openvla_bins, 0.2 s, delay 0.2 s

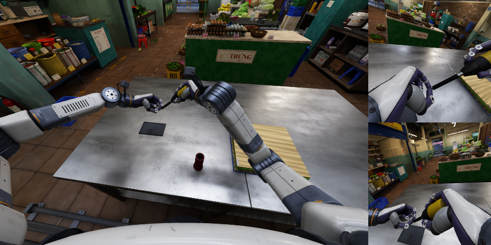R -29 -109 518, -71 26 66, 23 -80 55, 27, tips 15 24 124, 23 65 125, 5 66 125, -10 43 56, -22 42 51. L -113 -62 612, 76 60 26, -31 68 -66, 0, tips 18 -41 106, 19 -53 108, 7 -44 65, -10 -42 57, -21 -41 52. Base. Head 0 48. Camera 599, 0 -67 -74

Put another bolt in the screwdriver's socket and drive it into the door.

128 128 128 128 128 128 31 128 128 128 129 129 129 128 128 128 128 128 128 128 128 128 128 129 128 128 128 128 1 128 128 128 128 128 128 128 128 128 128 128 128 128 128 128 128 128 128 128 128
